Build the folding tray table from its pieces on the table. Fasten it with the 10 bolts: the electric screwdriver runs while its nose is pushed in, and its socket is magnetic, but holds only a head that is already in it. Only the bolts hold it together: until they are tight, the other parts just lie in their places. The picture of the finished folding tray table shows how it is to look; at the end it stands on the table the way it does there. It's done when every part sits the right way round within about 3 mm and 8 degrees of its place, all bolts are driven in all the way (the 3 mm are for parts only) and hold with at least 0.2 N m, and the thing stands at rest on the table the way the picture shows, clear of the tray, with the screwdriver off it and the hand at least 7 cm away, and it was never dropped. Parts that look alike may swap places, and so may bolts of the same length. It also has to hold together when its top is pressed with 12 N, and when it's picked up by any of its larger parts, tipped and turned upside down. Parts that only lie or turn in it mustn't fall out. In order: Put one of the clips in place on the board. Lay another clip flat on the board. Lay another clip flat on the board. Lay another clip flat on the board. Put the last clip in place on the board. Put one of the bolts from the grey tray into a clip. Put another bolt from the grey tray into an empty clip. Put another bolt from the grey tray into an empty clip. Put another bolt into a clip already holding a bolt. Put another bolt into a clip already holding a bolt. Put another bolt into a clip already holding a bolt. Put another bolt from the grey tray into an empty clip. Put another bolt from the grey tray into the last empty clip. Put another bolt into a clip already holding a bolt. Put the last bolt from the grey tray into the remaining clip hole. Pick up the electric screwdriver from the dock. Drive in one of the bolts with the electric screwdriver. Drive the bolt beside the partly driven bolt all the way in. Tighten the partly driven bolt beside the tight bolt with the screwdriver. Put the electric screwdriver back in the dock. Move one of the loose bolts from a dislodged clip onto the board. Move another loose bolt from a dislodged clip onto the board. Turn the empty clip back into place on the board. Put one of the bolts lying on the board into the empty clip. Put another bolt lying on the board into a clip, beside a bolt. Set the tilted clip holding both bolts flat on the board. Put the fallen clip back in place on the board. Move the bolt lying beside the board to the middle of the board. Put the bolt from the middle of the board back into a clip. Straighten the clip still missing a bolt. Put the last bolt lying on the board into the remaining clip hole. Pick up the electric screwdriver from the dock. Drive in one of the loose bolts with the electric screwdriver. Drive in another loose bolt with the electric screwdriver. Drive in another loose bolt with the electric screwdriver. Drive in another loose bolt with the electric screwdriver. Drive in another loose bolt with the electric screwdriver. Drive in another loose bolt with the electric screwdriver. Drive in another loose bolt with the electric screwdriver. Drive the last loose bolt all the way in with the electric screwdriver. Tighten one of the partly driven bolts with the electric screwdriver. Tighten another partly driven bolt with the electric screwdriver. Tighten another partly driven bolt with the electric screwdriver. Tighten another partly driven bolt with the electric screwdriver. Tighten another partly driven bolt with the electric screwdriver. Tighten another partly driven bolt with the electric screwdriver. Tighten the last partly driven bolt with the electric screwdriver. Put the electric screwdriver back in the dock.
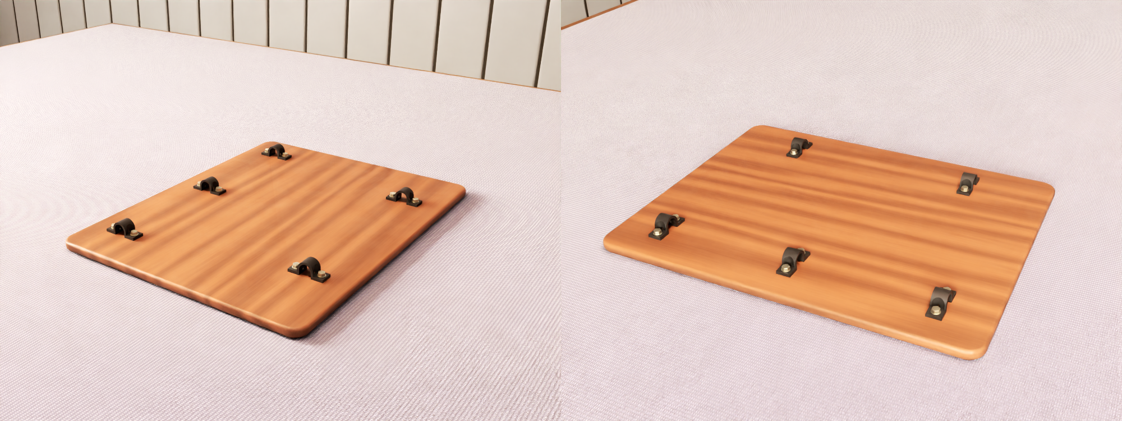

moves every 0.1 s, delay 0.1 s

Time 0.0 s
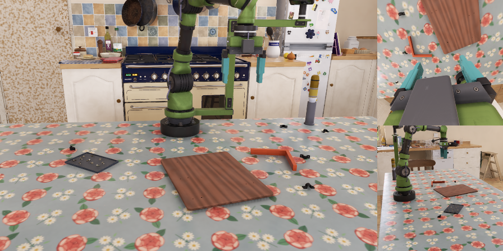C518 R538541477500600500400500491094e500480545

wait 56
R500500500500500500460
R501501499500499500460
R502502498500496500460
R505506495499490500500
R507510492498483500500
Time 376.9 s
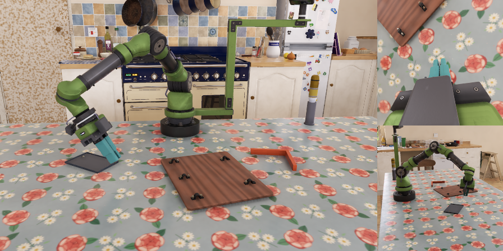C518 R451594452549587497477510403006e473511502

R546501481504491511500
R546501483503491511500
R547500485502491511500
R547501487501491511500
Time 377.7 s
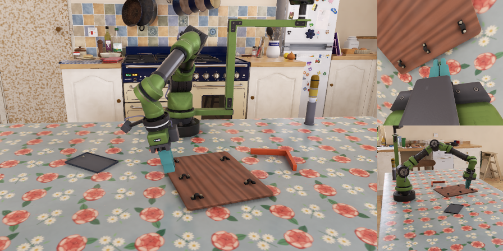C518 R491595439516598511499511401006e506511502

R550500497498491511500
R550500499498491511500
R550500501497491510500
R549501504496492510500
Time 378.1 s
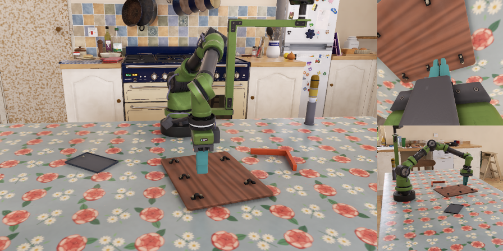C518 R513595438499600509511509401006e521513507

R550502507496492510500
R550500509495492509500
R549499511494491509500
R546499513494492508500
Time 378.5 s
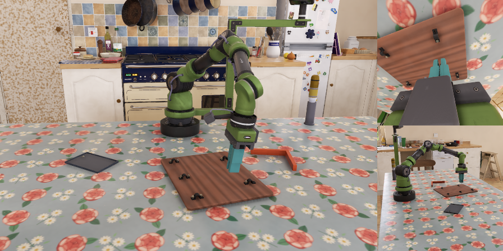C518 R531595441486599502520505402006e532514513

R542500513495493507500
R532500511496495505500
R522503508497496504500
R512510504
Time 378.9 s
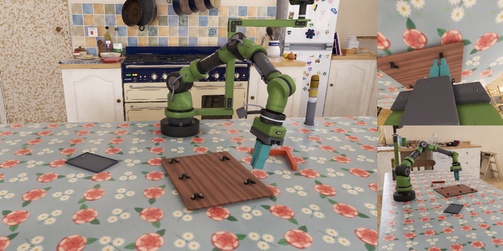C518 R547595446477597493529500404006e543517521

R505516501
R501515500500500500500
R500510500
R500505500
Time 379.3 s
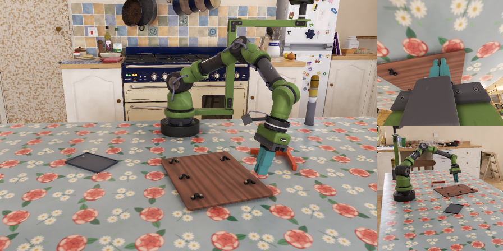C518 R549601446475597492530500405006e545520522

hold
R500500500
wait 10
R499501499
R498502498
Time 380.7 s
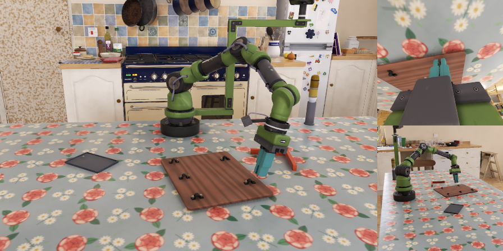C518 R549601446475597492530500405006e546520522

R496504498
R496504498
R496504498
R497504498
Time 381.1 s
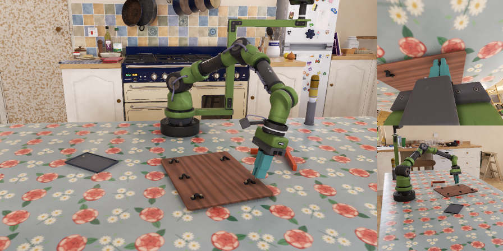C518 R548603445475597492530500405006e546521521

R497504498
R498503499
R499502499
R500502500
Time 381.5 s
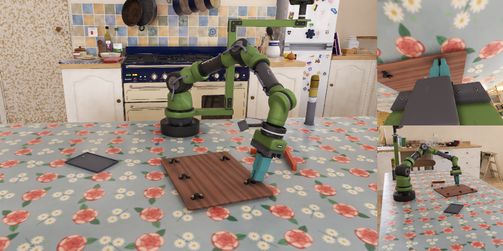C518 R547604445475597492530500405006e545522520

R500502500
R500502500
R500502500
R500502500
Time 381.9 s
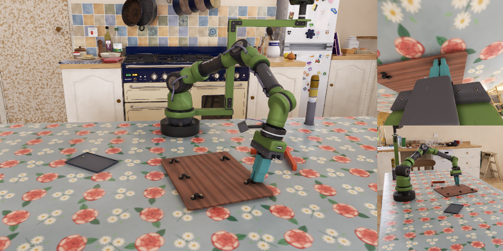C518 R547605445475597492530500405006e546522520

R500502500
R500502500
R500502500
R500502500
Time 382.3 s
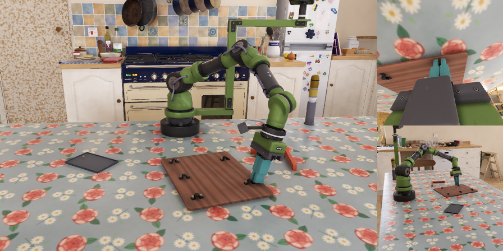C518 R547606445475597492530500405006e546523520

hold
hold
hold
hold
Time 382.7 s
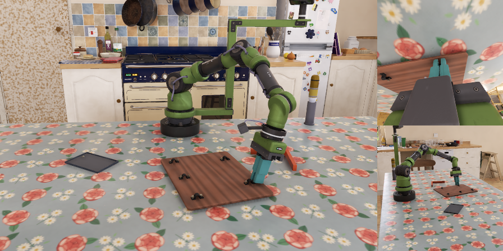C518 R547606445475597492530500405006e546523520

Re511512507
hold
hold
R499501501
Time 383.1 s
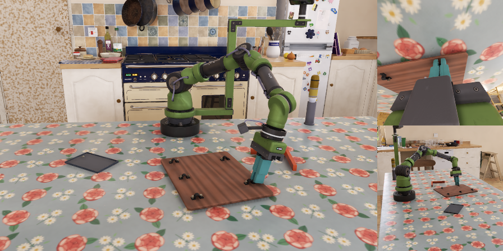C518 R547606445476597492530500405006e548525522

hold
R499501501500500500514
R499501501500500501506
hold
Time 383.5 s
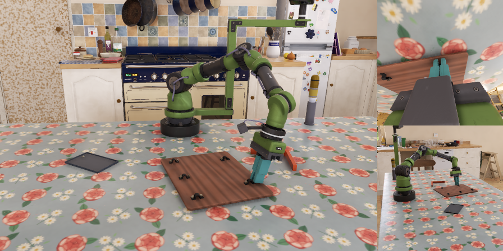C518 R547606445475597492530500405013e549525522

hold
hold
hold
hold
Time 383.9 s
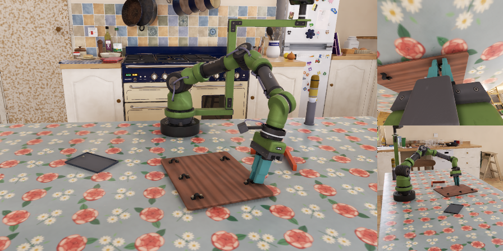C518 R547606445475596492530500405012e549525522

hold
hold
hold
hold
